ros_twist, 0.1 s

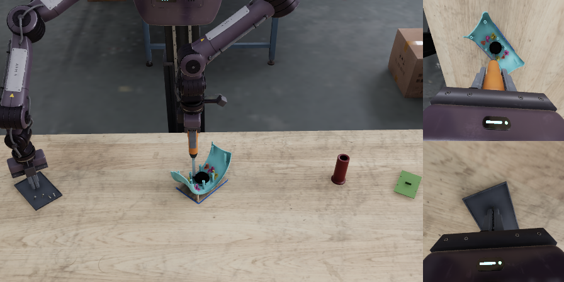R 457 -482 15, 0 0 -100, -45 89 0, 2. L 443 45 192, 0 -1 -100, 100 0 0, 35. Base. Camera 1567 87 1176, -75 1 -66, 1 100 0

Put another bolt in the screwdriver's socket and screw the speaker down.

right_twist: {linear: {x: 0.000, y: 0.000, z: 0.000}, angular: {x: 0.00, y: 0.00, z: 0.00}}
right_gripper: {position: 0.000}
left_twist: {linear: {x: 0.000, y: 0.000, z: -0.010}, angular: {x: 0.00, y: 0.00, z: 0.00}}
left_gripper: {position: 0.000}
cmd_vel: {linear: {x: 0.000, y: 0.000}, angular: {z: 0.00}}
